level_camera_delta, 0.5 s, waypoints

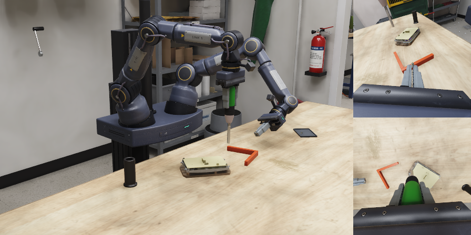R 189 386 1494, 0 100 0, -69 0 -72, 35. L 339 570 1710, -69 39 -61, -53 30 79, 3. Base. Camera 644, 0 28 96, 100 0 0

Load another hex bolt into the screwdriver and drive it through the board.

R524486595500500500494 L412491436495485553503 B500500500
